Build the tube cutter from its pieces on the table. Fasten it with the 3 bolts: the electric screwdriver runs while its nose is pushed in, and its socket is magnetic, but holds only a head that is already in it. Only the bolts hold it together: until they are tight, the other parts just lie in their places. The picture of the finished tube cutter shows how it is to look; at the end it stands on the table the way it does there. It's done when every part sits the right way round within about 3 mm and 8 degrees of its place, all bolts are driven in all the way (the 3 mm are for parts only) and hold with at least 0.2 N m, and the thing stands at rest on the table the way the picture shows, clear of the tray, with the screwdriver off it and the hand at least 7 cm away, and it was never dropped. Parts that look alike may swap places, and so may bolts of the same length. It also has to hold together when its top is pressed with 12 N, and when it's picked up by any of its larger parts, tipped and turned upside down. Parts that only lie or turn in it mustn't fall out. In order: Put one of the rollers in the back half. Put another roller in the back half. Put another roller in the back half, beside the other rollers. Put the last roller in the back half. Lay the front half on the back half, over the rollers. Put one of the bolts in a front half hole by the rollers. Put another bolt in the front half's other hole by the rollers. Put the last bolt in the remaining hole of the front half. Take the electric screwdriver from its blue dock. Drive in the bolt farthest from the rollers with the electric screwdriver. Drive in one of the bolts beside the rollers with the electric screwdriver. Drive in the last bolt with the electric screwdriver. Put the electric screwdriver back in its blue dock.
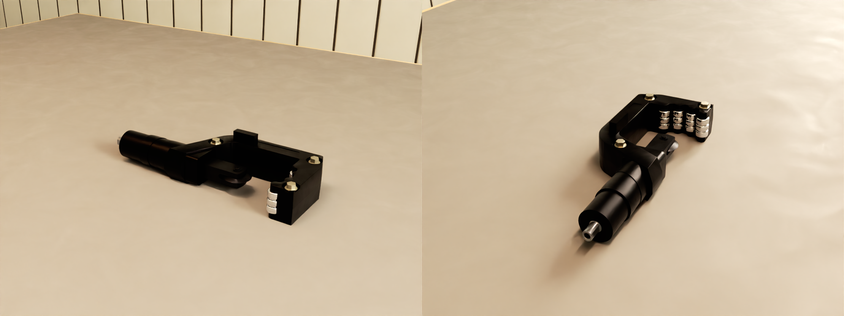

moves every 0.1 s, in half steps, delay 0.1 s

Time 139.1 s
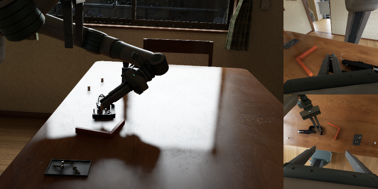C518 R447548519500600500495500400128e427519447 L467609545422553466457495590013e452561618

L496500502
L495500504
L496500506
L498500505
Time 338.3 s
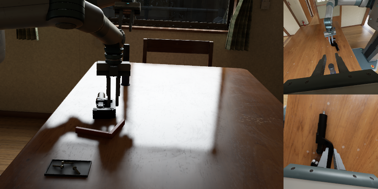C518 R476617564500600501600500509020e446518490 L483553654496559419400501505038e405534723

R497500499
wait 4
R497500499502500499515
R497500499502500499508
hold
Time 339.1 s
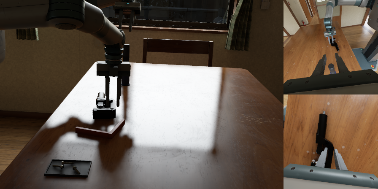C518 R476617564500600502600500509034e446518490 L483553654496559419400501505038e405534723

hold
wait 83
R497492499
R497484499
R497464499
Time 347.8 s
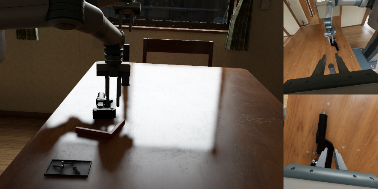C518 R476617565500600502600500509028e446518489 L483552654496559419400501505038e405534723

R497446499
R497434493
R493430484502498499505e488460479
R487438462507490501500
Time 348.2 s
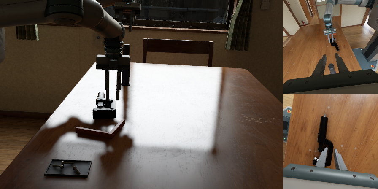C518 R476609564500600502600499509028e445514488 L483552654496559419400501505038e405534723

R483450437512482501497
R481466412515474504500
R477474394518470505500e451514375 L498496496
R471484386520466506500
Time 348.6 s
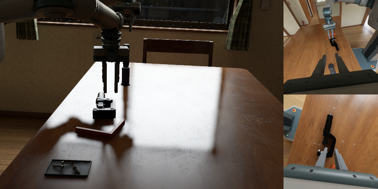C518 R474600555499600508598499518030e440510475 L483553654496559419400501505038e405534723

R469486380520466506500
R463490378521464508500e429534380
R464490376519464509500
R463490378520464511500
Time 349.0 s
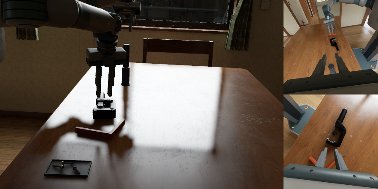C518 R469597534493598519592499538030e429514451 L483552654496559419400501505038e405534723

R466488379518464512500e434532420
R466490379519464513500
R469494380517464514500
R468502379517464514500e457530458
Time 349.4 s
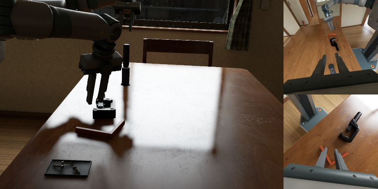C518 R463595513481594528582499558030e416520435 L483552654496559419400501505038e405534723

R469504376515464515500
R467510372514464516500
R466518370514462518500e482526484
R464522371513462518500
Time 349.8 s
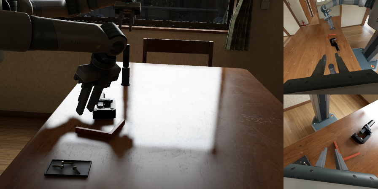C518 R458596491466589532567499574030e408525427 L483552654496559419400501505038e405534723

R466522370511462519500
R466518375509464520500
R468514379509464520500e516518511
R471522397507468516500
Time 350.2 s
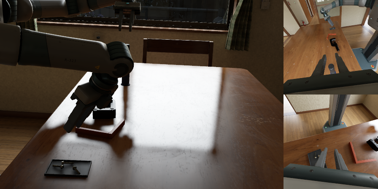C518 R452600468449581529549499587030e406530425 L483552653496559419400501505038e405534723

R479534419504474514500
R488550448500482509500
R494560472
R497556488498496501500
